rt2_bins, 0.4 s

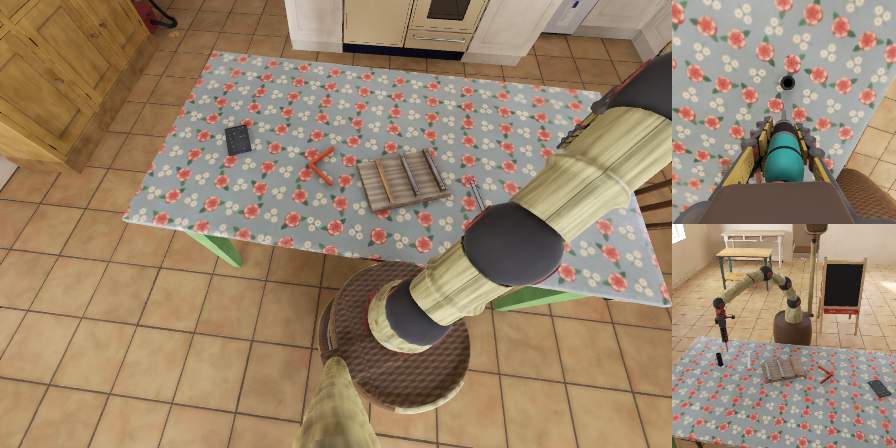R 296 -648 1026, 0 -2 -100, -100 8 0, 34. Base. Camera 31 163 1633, 38 -12 -91, -31 -95 0

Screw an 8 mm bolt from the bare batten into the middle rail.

0 148 198 117 127 128 128 255 128 128 128
